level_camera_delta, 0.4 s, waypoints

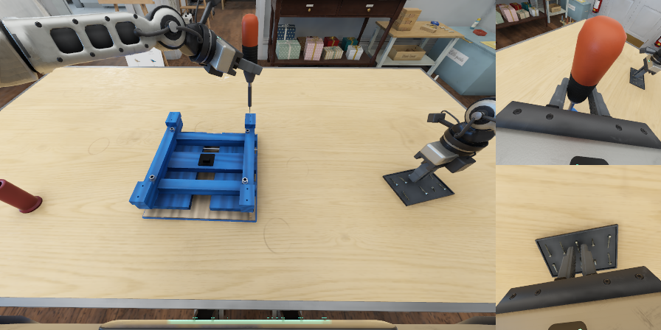R 466 433 299, 0 100 0, 96 0 27, 12. L 10 225 488, 75 50 43, 50 -1 -87, 36. Base. Head 0 52. Camera 457, 0 79 61, 100 0 0

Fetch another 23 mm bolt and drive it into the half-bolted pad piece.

R500509499 L503504495499500501490 B500500500
